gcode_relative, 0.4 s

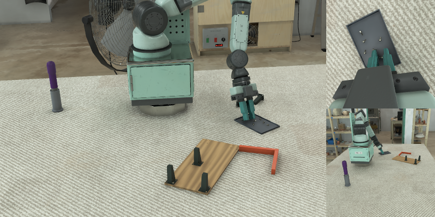R 176 332 20, 44 15 -88, 33 -94 0, 17. Camera 1819 -7 840, -91 0 -42, 3 100 -4

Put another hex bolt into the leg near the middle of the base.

G91 G1 X0.1 Y-0.1 Z2.7 A0.0 B0.0 C0.0 S17.5
